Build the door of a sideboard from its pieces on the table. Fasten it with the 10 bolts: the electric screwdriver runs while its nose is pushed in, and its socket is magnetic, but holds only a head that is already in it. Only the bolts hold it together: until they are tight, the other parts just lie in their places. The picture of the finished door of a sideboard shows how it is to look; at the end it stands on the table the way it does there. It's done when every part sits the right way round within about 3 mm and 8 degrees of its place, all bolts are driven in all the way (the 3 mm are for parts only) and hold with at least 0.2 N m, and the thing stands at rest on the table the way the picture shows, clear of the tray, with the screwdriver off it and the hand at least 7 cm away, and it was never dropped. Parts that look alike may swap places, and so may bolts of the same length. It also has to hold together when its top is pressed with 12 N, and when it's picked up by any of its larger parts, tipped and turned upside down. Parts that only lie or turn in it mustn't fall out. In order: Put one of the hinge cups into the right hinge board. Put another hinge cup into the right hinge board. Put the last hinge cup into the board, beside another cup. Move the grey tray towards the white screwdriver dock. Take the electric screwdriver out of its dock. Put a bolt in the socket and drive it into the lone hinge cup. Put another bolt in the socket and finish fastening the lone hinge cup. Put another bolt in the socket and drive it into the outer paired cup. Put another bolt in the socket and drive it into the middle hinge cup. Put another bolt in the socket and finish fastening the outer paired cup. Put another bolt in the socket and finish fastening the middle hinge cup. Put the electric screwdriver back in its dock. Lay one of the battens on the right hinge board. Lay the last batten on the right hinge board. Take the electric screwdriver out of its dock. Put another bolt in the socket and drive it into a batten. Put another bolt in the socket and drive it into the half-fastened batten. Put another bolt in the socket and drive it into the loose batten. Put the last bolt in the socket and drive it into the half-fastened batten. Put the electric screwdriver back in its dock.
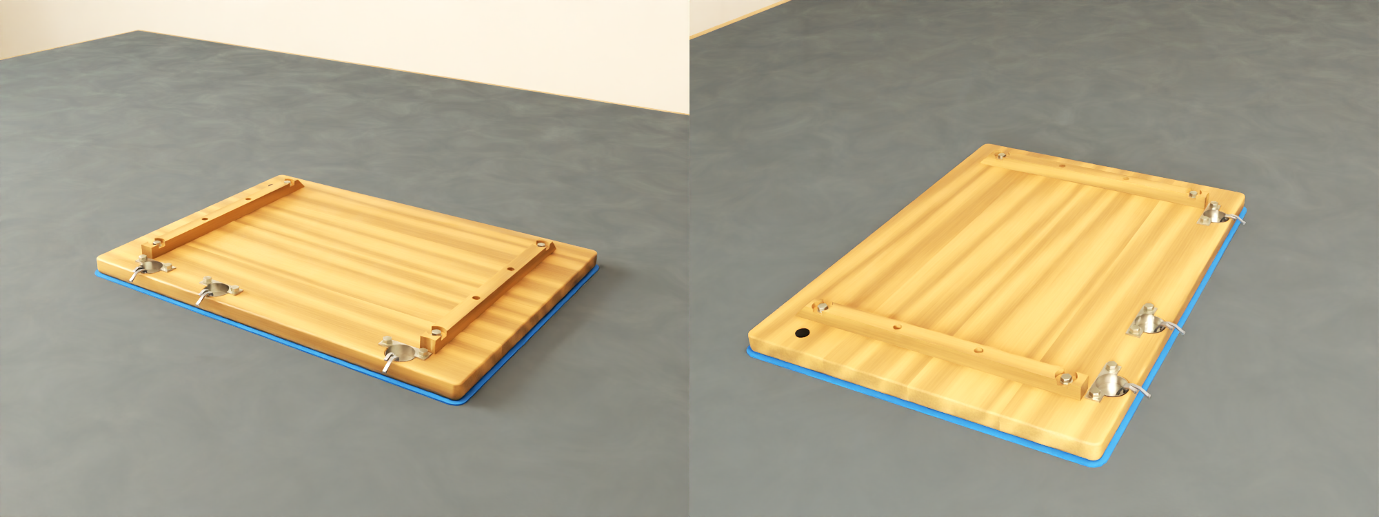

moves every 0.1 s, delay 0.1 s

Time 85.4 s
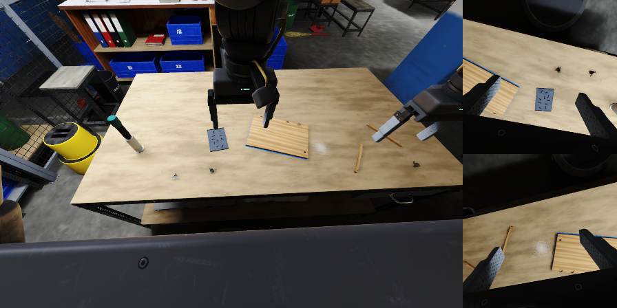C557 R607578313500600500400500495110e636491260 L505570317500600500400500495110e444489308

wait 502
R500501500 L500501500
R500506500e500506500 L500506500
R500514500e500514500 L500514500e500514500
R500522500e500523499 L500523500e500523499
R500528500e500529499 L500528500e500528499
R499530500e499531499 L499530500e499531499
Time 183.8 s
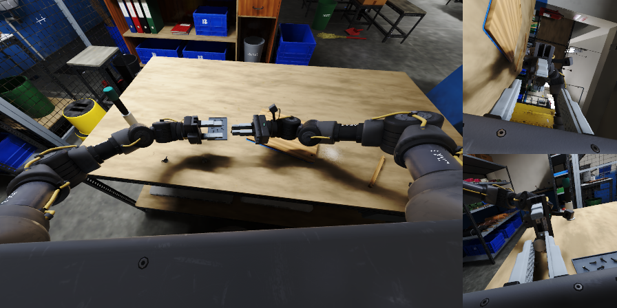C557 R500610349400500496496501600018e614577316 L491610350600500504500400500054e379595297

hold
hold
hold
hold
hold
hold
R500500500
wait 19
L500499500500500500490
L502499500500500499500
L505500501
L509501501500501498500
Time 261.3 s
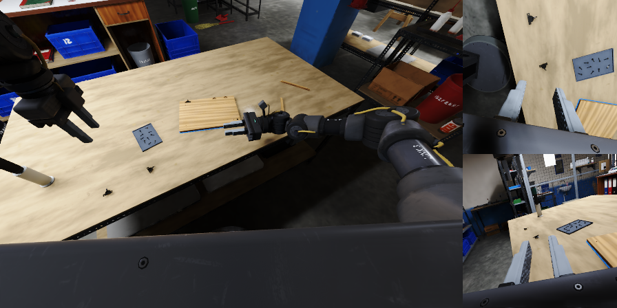C557 R493610350402500483483500598026e603577323 L408578317500600500488500599040e363499271

R517500501500504500500 L513499511500504501500 B481499548
R522501501500505500500 L517500513500505500500 B485499539
R523500501500504500500 L519500515500505500500 B490499527
R525501501500505500500 L520500518500505500500 B495500514
R526500501500505500500 L521500518500505500500 B500500507
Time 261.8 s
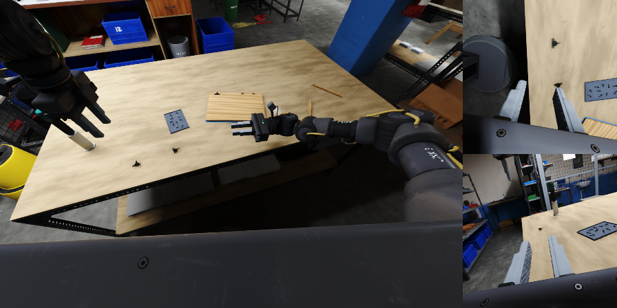C557 R501610351401500488488500599026e612576318 L413578323500600500494500600040e369497282

R521501500499504500500 L517500513500504500500 B504500511
R507500500 L506500504500501500500 B507500523
R488500500500498500500 L491501494500498500500 B510500536
R476499501500495500500 L480501487500496499500 B513500548
R473500501500494500500 L478501485500495499500 B516500557
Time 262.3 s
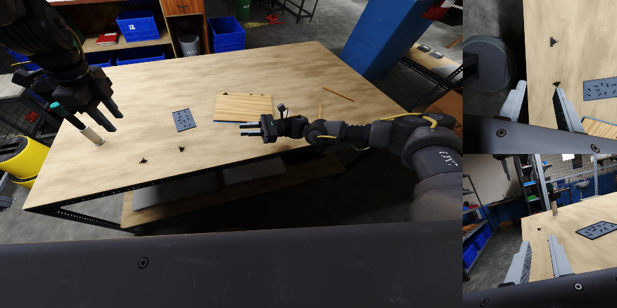C557 R505610350400500492492500600026e613576319 L417578325499600500497500600040e370497283

R476500500500495500500 L481500485500495500500 B519501566
R480500500500495500500 L485499486500495501500e487502483 B521501573
R483499499500496500500 L487500487500496500500 B523501578
R486500499500497500500 L489500489500497500500 B524501581
R489500499500498500500 L491500492499497500500 B524502584
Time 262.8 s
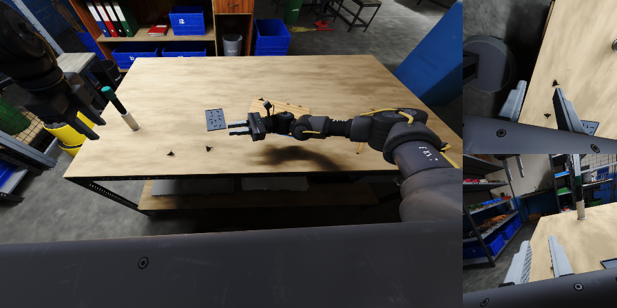C557 R496610350401499484484501599026e607577320 L410578319500600500490500599040e365498277

R492500500 L494500495 B523502583
L498499497500499500500 B523502580
R502499500e501496501 L502500500 B521501574
R507500500500501500500 L506499504500502500500 B520501569
R511500500500502500500 L508500507500503500500 B518501561
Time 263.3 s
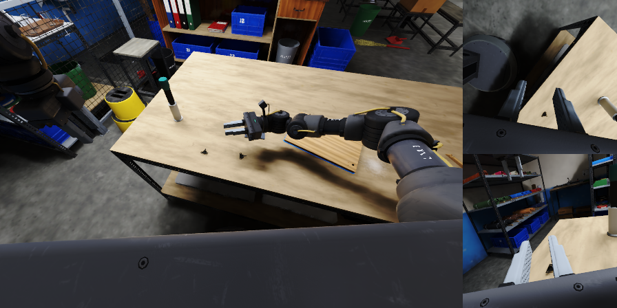C557 R493610350402499482482501598026e605577321 L408578317500600500487500599040e364499275

R514500500500503500500 L510499510500503500500 B515501552
R518500500500504500500 L513500512500504500500 B511501540
R522500499500505500500 L517499513500505500500 B508500528
R527500499500506500500 L521499515500506501500 B505500515
R528500498500506500500 L523499517500506501500e521491519
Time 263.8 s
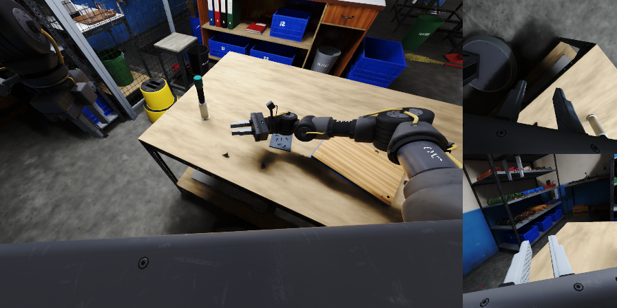C557 R502610350401500489489501599026e614576317 L414578323500600499494501600040e371497283

R525500499501506500500 L521500516501505500500
R518499498501504500500 L515500511501504500500
R510499498500502500500 L508500505
R503499500
L501500501
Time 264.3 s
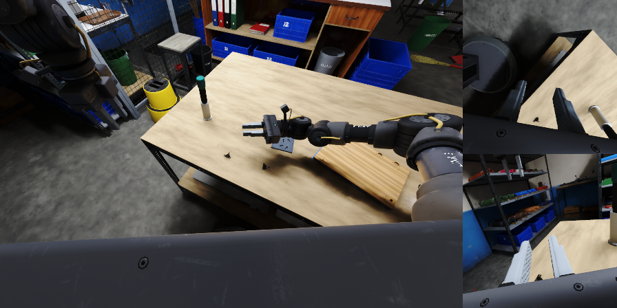C557 R511610350400500496496500600026e621575312 L422578329499600500501500600040e377495289

hold
hold
hold
hold
hold
hold
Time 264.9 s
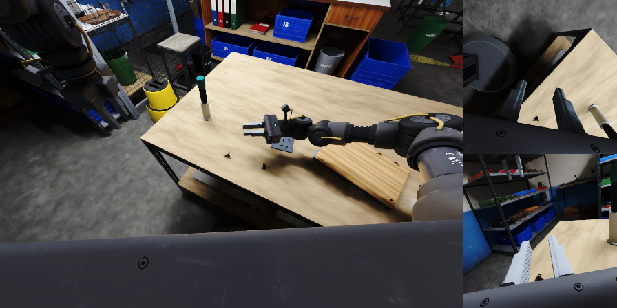C557 R511610350400500496496501600026e621575312 L422578329499600500501500600040e377495289

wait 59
R500500500499500499528
R498501499496500497500
R496503498492501493500
R493506497485502487500
R491508496478504481500
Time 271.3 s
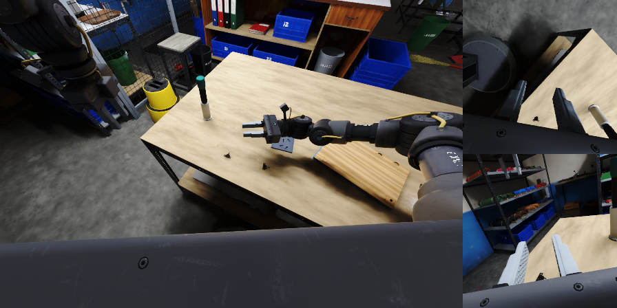C557 R510611350400504496496506600043e621573312 L422578329499600500501500600040e377495289

R489510494472506476500
R488511493469509474500
R487512493468512472500
R488512494470515472500e476464521
R489511494471518471500
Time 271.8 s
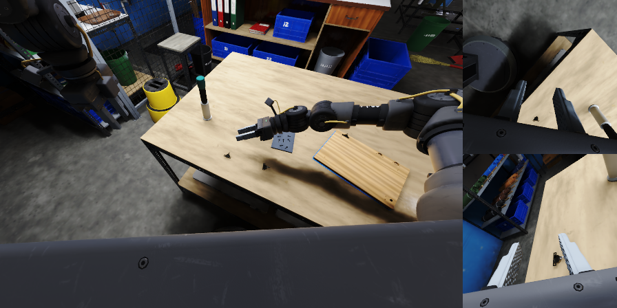C557 R504616347411545498524552582054e615556320 L422578329499600500501500600040e377495289

R491511494472521471500
R491511494475524472500
R492513494477526472500
R492513494480528472500
R492512494483530472500
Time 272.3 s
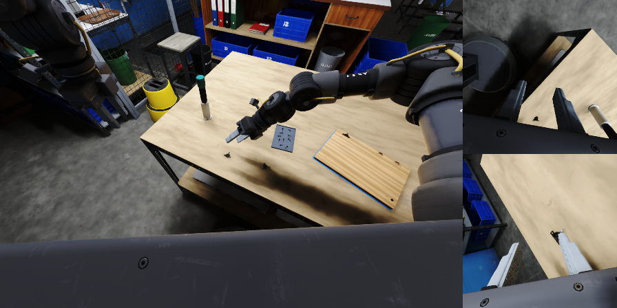C557 R499622344441581499575556535054e593540331 L422577329499600500501500600040e377495288

R492512494486532472500
R493512494488533472500
R494513494491533474500
R494513494494531476500e432493500
R495513495497524481500
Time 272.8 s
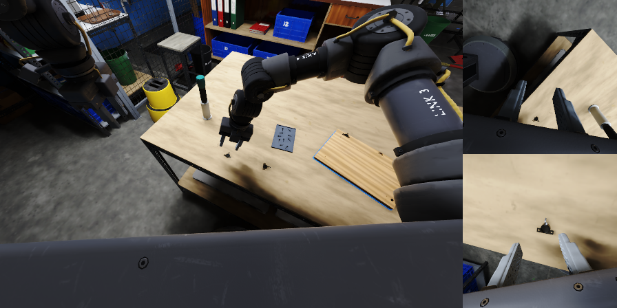C557 R496628341483599501596516477054e560533334 L422577329499600500501500600040e377495288

R497512496499517487500
R499510497499509493500
R500508499499504497500
R500504500500501499500
hold
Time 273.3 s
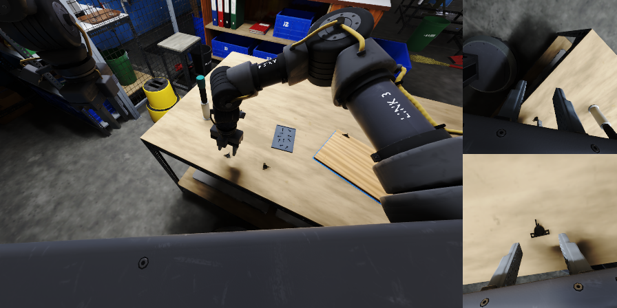C557 R495633340500600500590500457054e549535334 L422577329499600500501500600040e377495289

hold
hold
hold
hold
hold
hold
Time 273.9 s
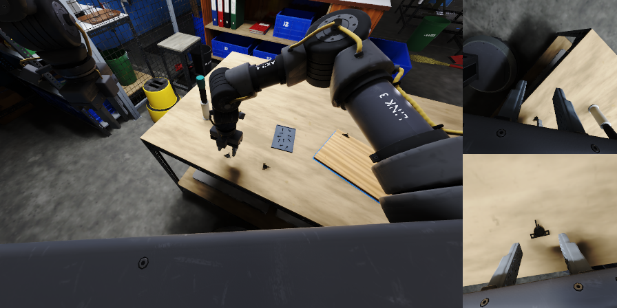C557 R495633340500600500590500457054e549536334 L422577329499600500501500600040e377495289

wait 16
R500500500500500500492
R500503500
R500506500
R501511500
R501515500
R501516500
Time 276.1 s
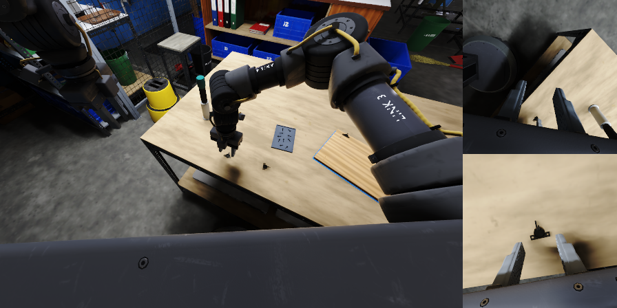C557 R495636340500600500590500457046e548539334 L422577329499600500501500600040e377495289

R500514500
R501511500
R500507500
R500503500
hold
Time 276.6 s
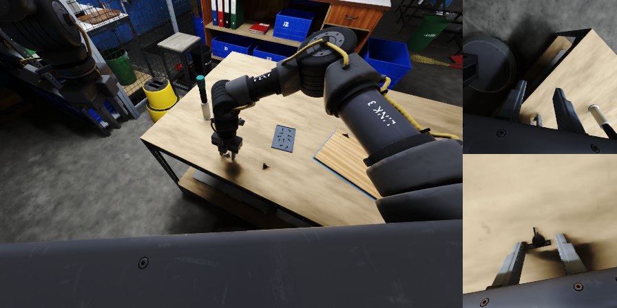C557 R495642340500600500590500457046e548542334 L422577329499600500501500600040e377495289

R500500500500500500460
R500500500500500500460
R500500500500499500460
hold
R500500500500500500467
hold
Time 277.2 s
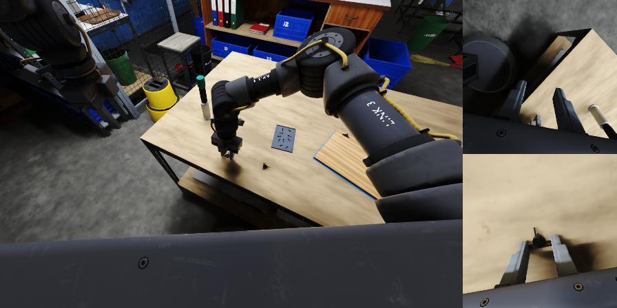C557 R495642340500600500591500458032e548542334 L422577329499600500501500600040e377495289

hold
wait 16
R500497499
R500494499
R504489500
R508485500
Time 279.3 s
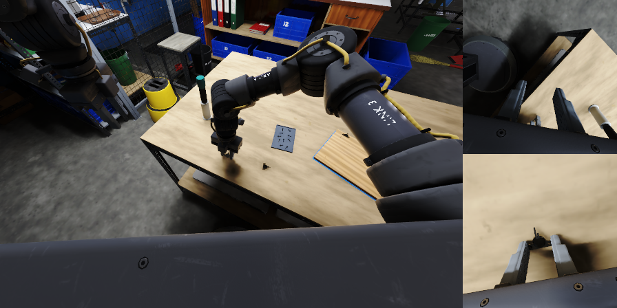C557 R495640340500600500591500458032e548541334 L422577329499600500501500600040e377495289

R518483500500501500500
R528483499500502500500e528483502
R541486500500503500500
R549489500499503500500
R555493499499503500500
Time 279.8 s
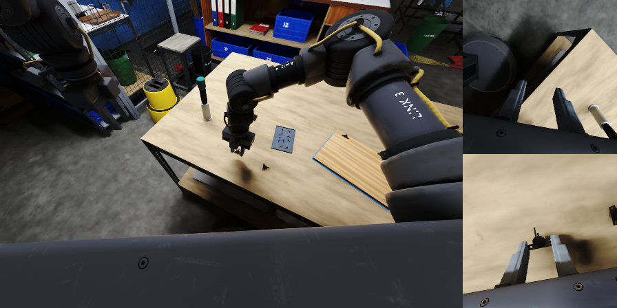C557 R508634340500600501589500455032e559536335 L422579329499600500501500600040e377496289

R556493499500504500500
R557493499500504499500e553490491
R557493498500504499500
R557492499499503500500
R556493499499503500500
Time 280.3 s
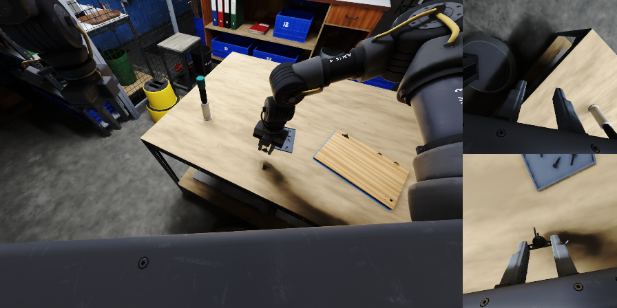C557 R537630339500600500586500449032e586531331 L422578329499600500501500600040e377495289

R555494499500504500500e549493479
R556494498500504499500
R556493498500504499500
R556493498500504500500
R557495499500504500500
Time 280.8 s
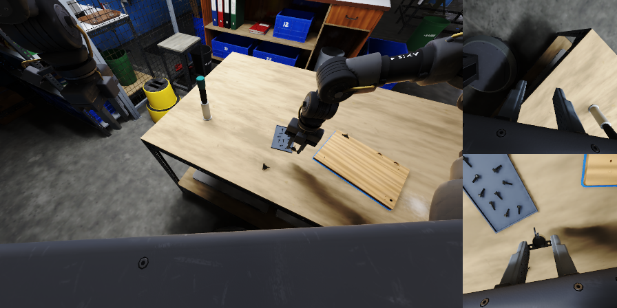C557 R564627338500600500583500444032e612529320 L422578329499600500501500600040e377495289

R557497499500503500500e540499467
R557499499500503499500
R555500500500504499500
R556501500500504500500
R557502499500504500500
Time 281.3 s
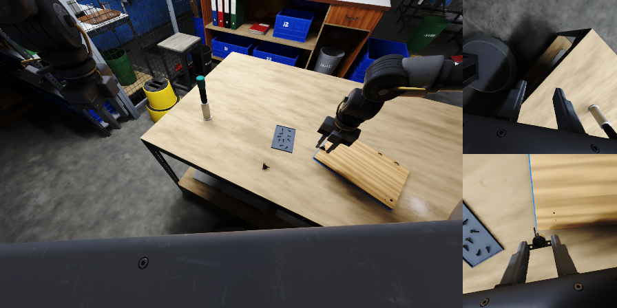C557 R596626338500600500579500438032e636530300 L422578329499600500501500600040e377495289

R557502500500504500500e524506470
R556502500500503499500
R556502500500503499500
R556502500500504499500
R557501500500504499500
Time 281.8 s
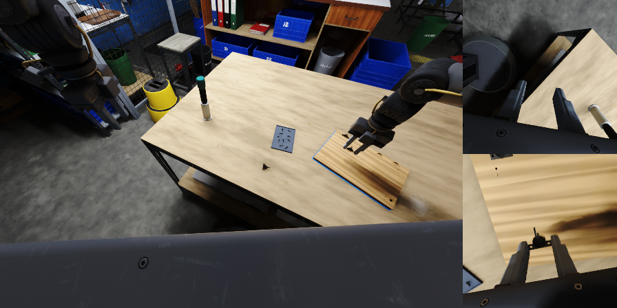C557 R621627338499600499575500434032e645534289 L422578329499600500501500600040e377495289

R557501500500504499500
R555502499501503499500
R552504499501503499500
R545505498500503499500
R534506499
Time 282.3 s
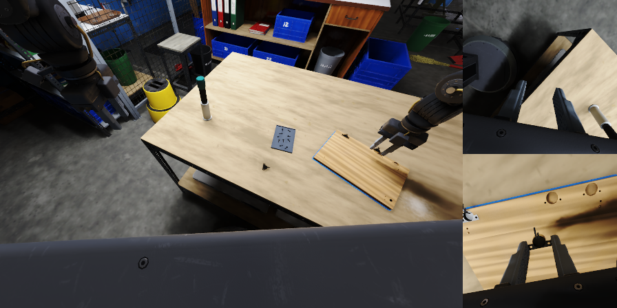C557 R649628337500600500571500430032e649538281 L422578329499600500501500600040e377495289

R521507500500502500500
R511506500
R504504501
hold
hold
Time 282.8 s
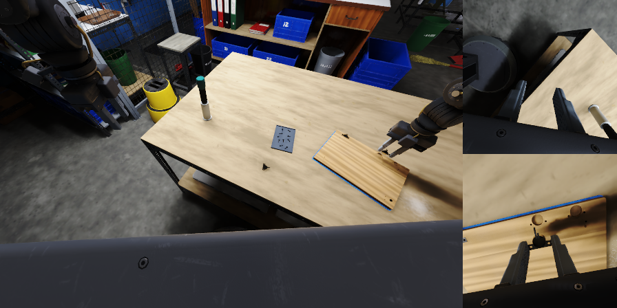C557 R657631337500600500570500428032e649540281 L422578329499600500501500600040e377495289

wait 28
R501501500
R503504501498500501500
R505507503496500503500
R508510506495499505500
R509513507495499505500e485514528
